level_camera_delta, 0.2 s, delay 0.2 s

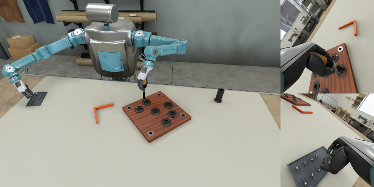R -774 750 919, 29 95 10, 48 -6 -88, 8, tips 17 30 106, 18 64 108, 6 43 74. L 0 650 861, 7 100 -4, 51 0 86, 21, tips 14 -22 125, 25 -59 126, 6 -58 126. Base. Camera 1550, -2 63 78, 100 3 0

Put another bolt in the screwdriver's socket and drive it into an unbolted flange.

R500500500500500500501t500500500m500500500 L502501500500500500485t502486497i498508497m500504499
